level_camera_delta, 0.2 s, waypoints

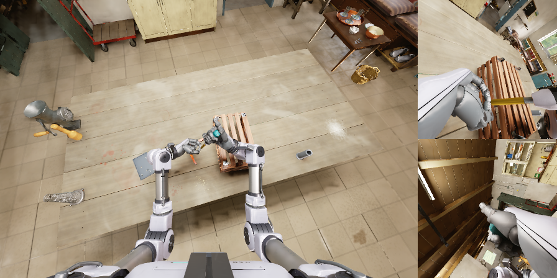R -20 485 189, -78 -47 -41, -35 -22 91, 0, tips 68 94 79, 21 32 69, 5 29 62, -10 28 60, -27 39 71. L -38 691 213, 95 27 -16, -1 -49 -87, 0, tips 16 -39 108, 21 -50 109, 5 -44 67, -12 -41 60, -27 -38 55. Base. Head 0 69. Camera 869, 0 93 36, 100 0 0

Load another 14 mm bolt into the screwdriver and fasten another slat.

R500498500501500500501t496501500i500502495m500504496r500503496l500501497 L497508500500500500501t500498499i500502499m500500501r500500500l500500500
